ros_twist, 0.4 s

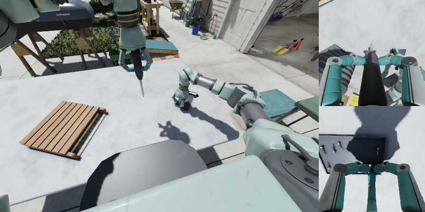R 542 -291 773, 0 0 -100, -32 95 0, 10, tips 0 -13 133, 11 7 133, -11 6 133. L 504 -42 1108, -3 -4 -100, 97 -24 -2, 28, tips 0 22 132, 19 -11 133, -18 -11 132. Base. Head -15 50. Camera 101 -22 1352, 61 -16 -77, -26 -97 0

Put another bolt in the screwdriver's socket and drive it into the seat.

right_twist: {linear: {x: 0.000, y: 0.002, z: -0.020}, angular: {x: -0.01, y: 0.01, z: -0.02}}
right_gripper: {position: 0.010}
right_thumb: {thumb_x: 0.000, thumb_y: 0.000, thumb_z: 0.000}
right_index: {index_x: 0.000, index_y: 0.000, index_z: 0.000}
right_middle: {middle_x: 0.000, middle_y: 0.000, middle_z: 0.000}
left_twist: {linear: {x: 0.000, y: 0.000, z: 0.000}, angular: {x: 0.00, y: 0.00, z: 0.00}}
left_gripper: {position: 0.013}
left_thumb: {thumb_x: 0.000, thumb_y: 0.000, thumb_z: 0.000}
left_index: {index_x: 0.000, index_y: 0.000, index_z: 0.000}
left_middle: {middle_x: 0.000, middle_y: 0.000, middle_z: 0.000}
cmd_vel: {linear: {x: 0.000, y: 0.000}, angular: {z: 0.000}}
head: {pan: 0.00, tilt: 0.00}
